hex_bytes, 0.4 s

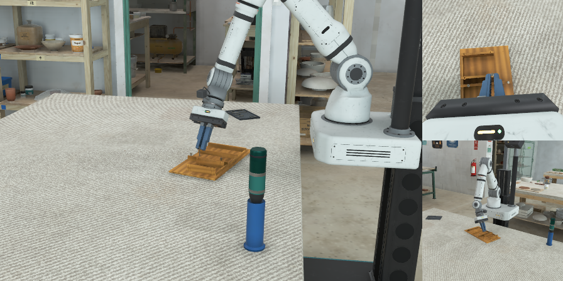R -24 510 1584, -25 86 -45, -91 -4 42, 6. Base. Camera 1335, 0 30 95, 100 -1 0

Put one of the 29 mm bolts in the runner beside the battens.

7DF80083C800800800FFF800800800
